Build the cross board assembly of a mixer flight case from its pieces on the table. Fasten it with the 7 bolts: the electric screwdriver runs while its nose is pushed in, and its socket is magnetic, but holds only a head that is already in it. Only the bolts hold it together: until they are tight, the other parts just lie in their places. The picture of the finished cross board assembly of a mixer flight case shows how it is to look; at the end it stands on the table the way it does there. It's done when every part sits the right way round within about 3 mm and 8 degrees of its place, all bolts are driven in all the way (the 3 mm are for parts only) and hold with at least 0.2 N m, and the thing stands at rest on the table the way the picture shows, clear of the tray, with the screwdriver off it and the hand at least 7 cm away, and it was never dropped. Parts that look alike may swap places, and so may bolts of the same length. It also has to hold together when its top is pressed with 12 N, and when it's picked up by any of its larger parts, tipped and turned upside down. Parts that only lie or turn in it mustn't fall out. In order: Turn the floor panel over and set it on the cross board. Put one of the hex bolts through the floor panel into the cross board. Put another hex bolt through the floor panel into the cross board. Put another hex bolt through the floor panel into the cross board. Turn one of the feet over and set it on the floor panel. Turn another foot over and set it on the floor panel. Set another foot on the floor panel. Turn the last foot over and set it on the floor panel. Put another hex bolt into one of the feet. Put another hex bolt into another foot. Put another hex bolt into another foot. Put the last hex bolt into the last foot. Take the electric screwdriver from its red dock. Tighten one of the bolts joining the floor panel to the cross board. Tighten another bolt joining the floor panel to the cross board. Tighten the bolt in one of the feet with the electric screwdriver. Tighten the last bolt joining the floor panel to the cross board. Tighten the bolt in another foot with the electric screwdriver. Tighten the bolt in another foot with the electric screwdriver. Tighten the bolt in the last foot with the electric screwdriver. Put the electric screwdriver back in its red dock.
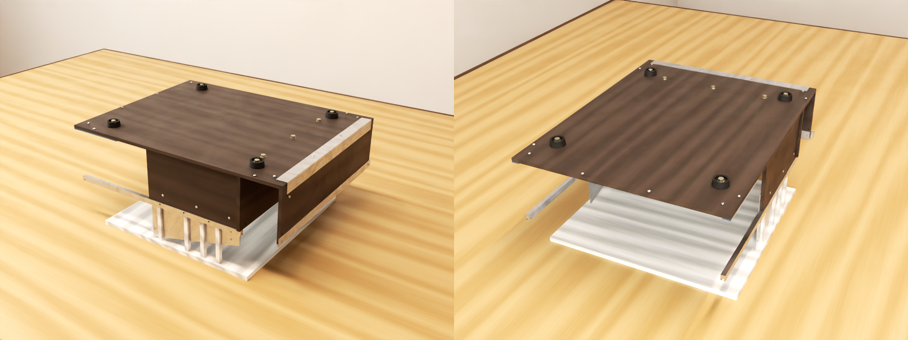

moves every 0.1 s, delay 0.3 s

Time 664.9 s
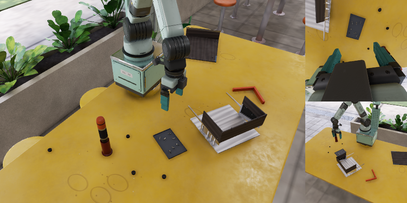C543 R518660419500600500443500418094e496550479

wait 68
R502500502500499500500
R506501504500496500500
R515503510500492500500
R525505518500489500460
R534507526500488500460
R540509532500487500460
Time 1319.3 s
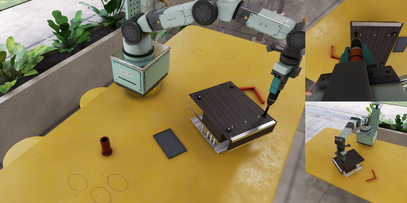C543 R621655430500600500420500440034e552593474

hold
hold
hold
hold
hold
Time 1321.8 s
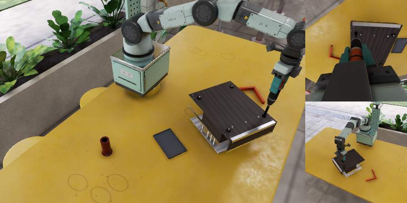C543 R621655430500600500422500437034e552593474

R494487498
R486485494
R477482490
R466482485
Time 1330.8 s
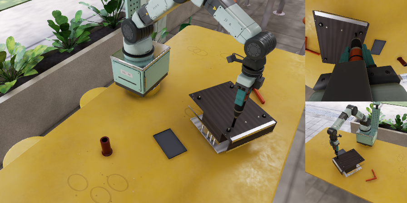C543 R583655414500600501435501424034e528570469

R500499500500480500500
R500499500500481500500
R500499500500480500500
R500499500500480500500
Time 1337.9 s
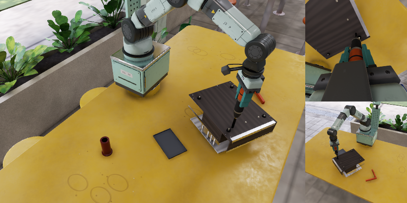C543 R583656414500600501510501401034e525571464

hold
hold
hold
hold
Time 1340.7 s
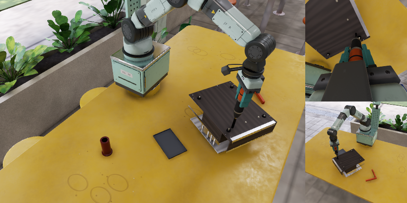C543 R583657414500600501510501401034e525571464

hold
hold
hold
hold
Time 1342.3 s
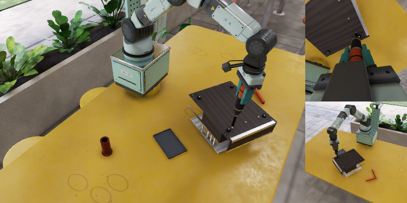C543 R583652414500600501514501401034e524570465

R489483491
R491487493
R494494495
hold
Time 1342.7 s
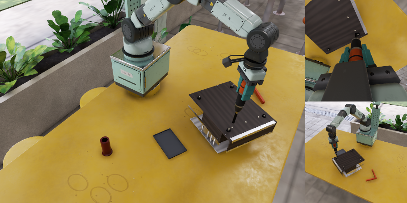C543 R581646412500600500514500401034e523568466

hold
hold
hold
hold
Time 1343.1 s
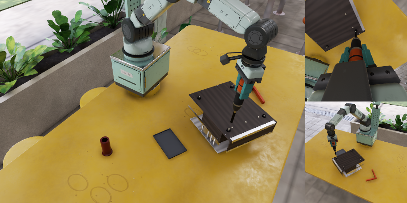C543 R578643410500600500514500401034e521567466

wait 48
R500500500
R499504500
R499508500501500499500
R498511500
R499512500
R500511500
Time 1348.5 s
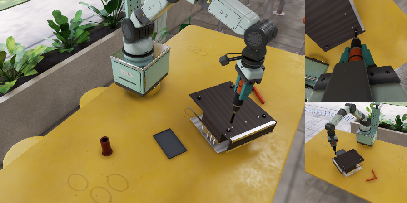C543 R578644410500600500514500401034e521568465

R500509500
R500507501
R500506500
R500504500
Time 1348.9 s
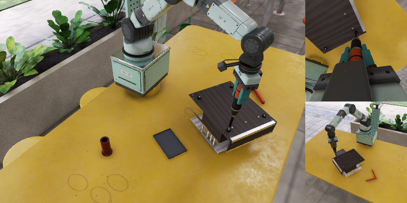C543 R578650410501600501514501401034e521568464

R500503500
R500502500
R500502500
R500501500
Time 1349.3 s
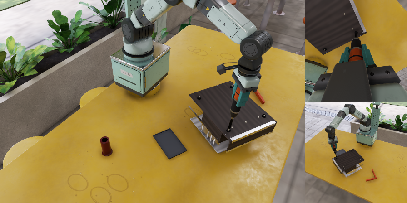C543 R578652410501600501514501401034e522569464

hold
R500500500
R500500500500504500500
R500500500500511500500
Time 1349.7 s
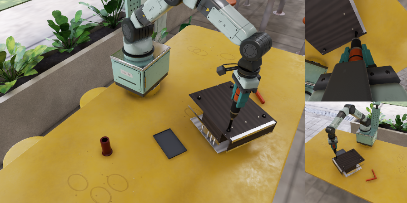C543 R578653410500600501514501401034e522569464

R500499500500517500500
R500499500500520500500
R500499500500520500500
R500499500500519500500
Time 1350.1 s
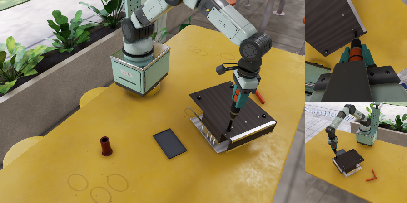C543 R578654410501600501504501400034e522569464

R500499500500519500500
R499499500500520500500
R499499501500520500500
R499499501500519500500
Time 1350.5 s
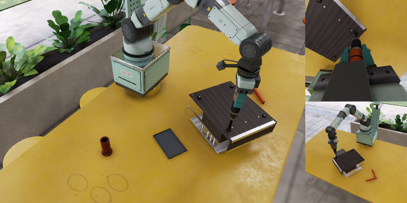C543 R578654410501600501475501403034e523569465

R500499501500519500500
R500499500500519501500
R500499500500520501500
R500499500500520500500
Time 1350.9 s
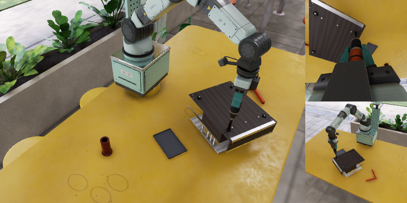C543 R577654410501600500449501414034e525569467

R500499500500516500500
R500499500500508500500
R500500499
hold
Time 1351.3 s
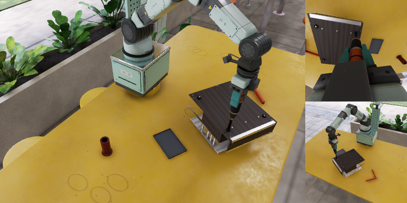C543 R577654410501600500427501432034e526569468

R500501499500500500500
hold
hold
hold
hold
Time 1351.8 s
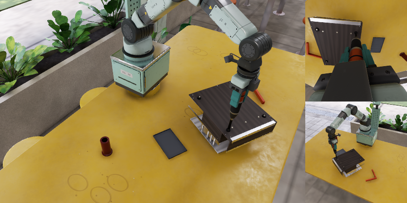C543 R577654410500600501424501435034e527569468

hold
hold
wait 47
R500500500
R500499500
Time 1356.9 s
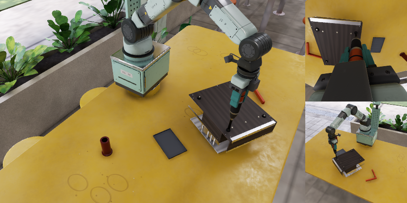C543 R577654410501600501424501435034e527569468

hold
R500498500
hold
hold
hold
hold
R500498500
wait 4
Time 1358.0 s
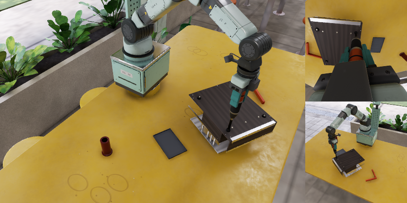C543 R577653410500600500424500435034e527569468

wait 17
R501499499
hold
hold
hold
R500500500
hold
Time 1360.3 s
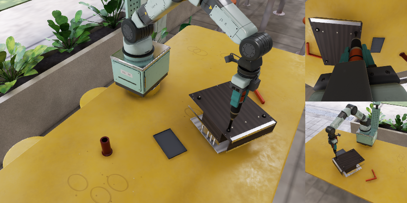C543 R578653410500600500424501435034e527569468

R500501500
hold
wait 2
R501499499
hold
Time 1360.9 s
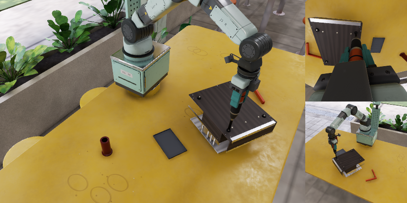C543 R578654410500600500424500435034e527569468

R501499500
R500499501
R500499502
hold
hold
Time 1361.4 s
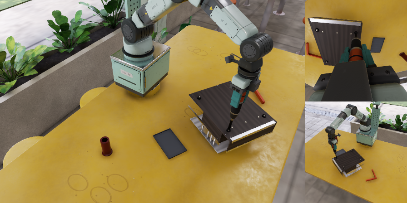C543 R578654409500600500424500435034e527570468

R499499500
hold
hold
R499499500
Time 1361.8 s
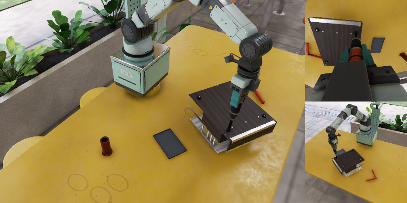C543 R578654410500600500424500435034e527569468

R499499499
hold
R500499499
hold
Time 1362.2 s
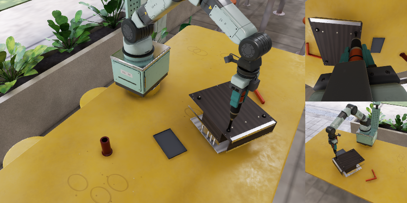C543 R577654410501600500424501435034e527569468

R501499500
hold
hold
R500500500
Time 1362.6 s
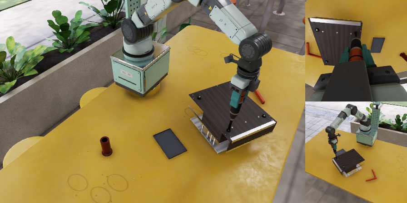C543 R577654409501600501424501435034e527569468

hold
hold
hold
hold
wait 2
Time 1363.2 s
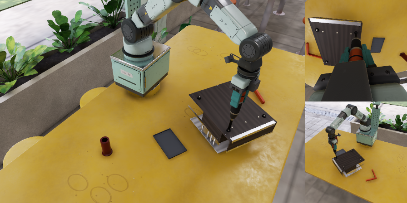C543 R578654410500600500424501435034e527569468

hold
hold
hold
hold
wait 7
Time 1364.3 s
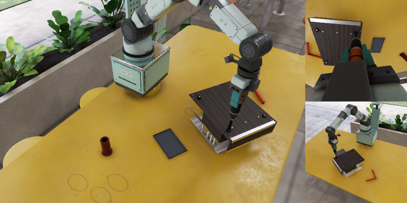C543 R578654410500600500424501435034e527569468

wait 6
R500501500
R500502500
R500503500
R500504500
R500504500
R500504500
hold
hold
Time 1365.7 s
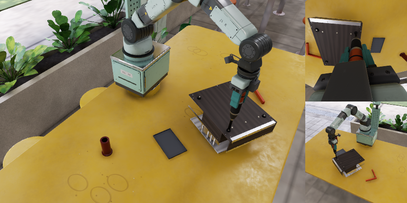C543 R578654410500600500424501435034e527569468

hold
hold
R500504500
hold
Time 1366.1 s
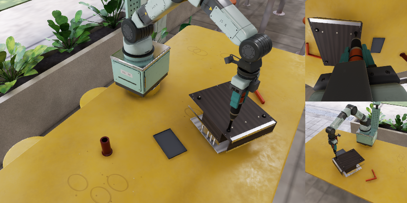C543 R578654410500600500424501435034e527570468

hold
hold
hold
hold
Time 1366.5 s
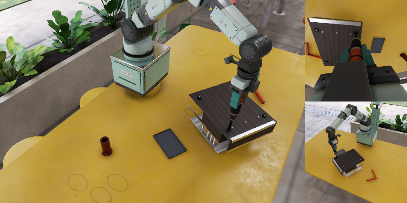C543 R578655410500600500424501435034e527570468

hold
hold
hold
R500504500
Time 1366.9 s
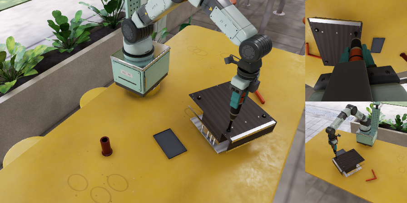C543 R578655410500600500424501435034e527570468

hold
hold
hold
hold
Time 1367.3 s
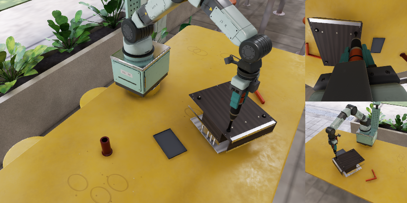C543 R578655410500600500424501435034e527570468

hold
hold
hold
hold
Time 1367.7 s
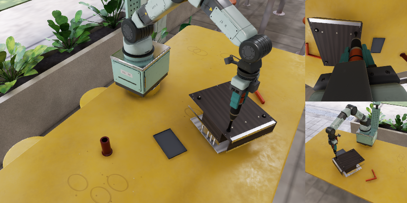C543 R578655410500600500424501435034e527570468

hold
R500504500
hold
hold
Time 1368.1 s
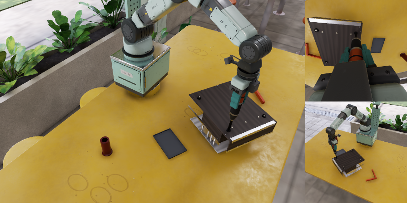C543 R578655410500600500424501435034e527570468

hold
hold
hold
hold
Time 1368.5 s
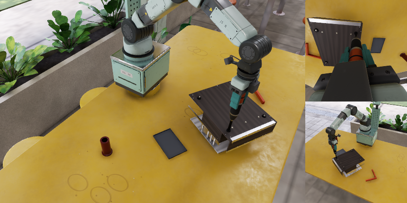C543 R578655410500600500424501435034e527570468

hold
hold
R500503500
hold
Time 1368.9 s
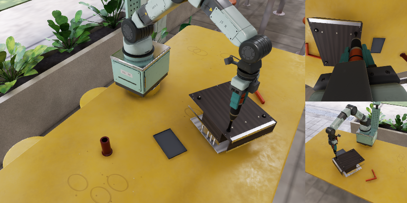C543 R578655410500600500424501435034e527570468

R500504500
hold
hold
hold
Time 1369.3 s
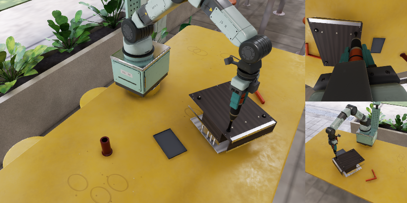C543 R578655410500600500424501435034e527570468

hold
hold
hold
hold
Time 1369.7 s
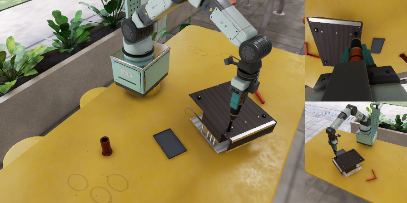C543 R578656410500600500425500434034e527570468

hold
hold
hold
hold
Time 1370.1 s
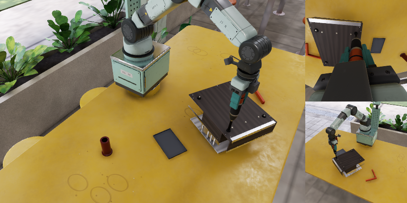C543 R578656410500600500424500435034e527570468

hold
hold
hold
hold
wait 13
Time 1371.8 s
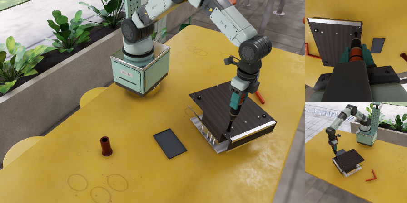C543 R578656410500600500424500435034e527570468

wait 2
R500500500
R500498500
R500499500500498500500
R500500500500497500500
R500494500500497500500
R499488500
R500482500
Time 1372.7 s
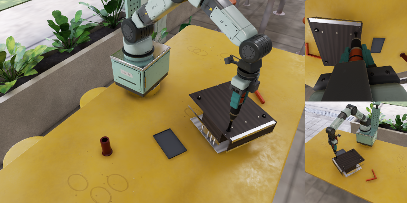C543 R578655410500600500425500434034e527570468

R500483500
R499486502
R498487505
R494484513
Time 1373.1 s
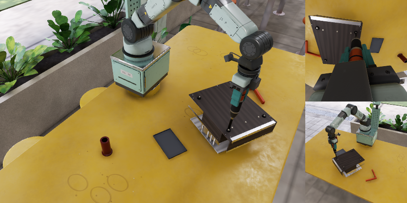C543 R577652410500600500427500432034e526569468

R490480522
R485480533
R482482541
R480485546
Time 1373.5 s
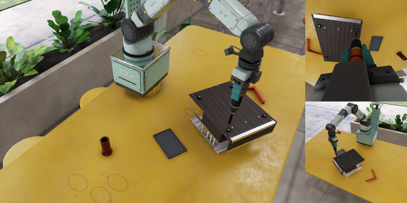C543 R576646412500600500426500432034e524565471

R478489547500500501500
R478493549
R478496549
R480500545
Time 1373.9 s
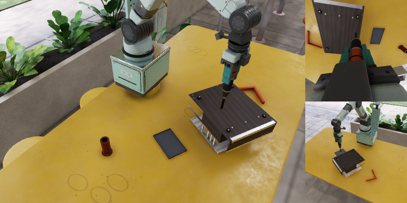C543 R569639428501600500426500432034e515554483

R481504542
R485508535
R488511525
R493511516
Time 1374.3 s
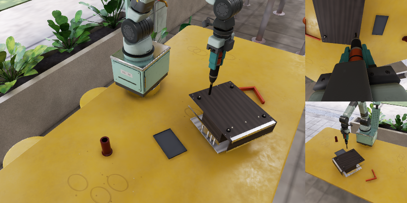C543 R560637447500600500426500432034e504546497

R497508508
R499504503
hold
hold
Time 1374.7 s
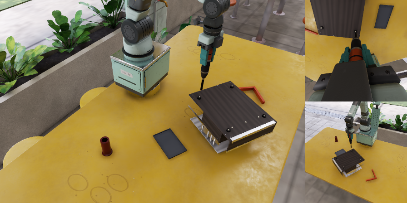C543 R555642459500600500426500432034e499544503

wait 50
R500500500
R501503499
R501507499501500500500
R501510499
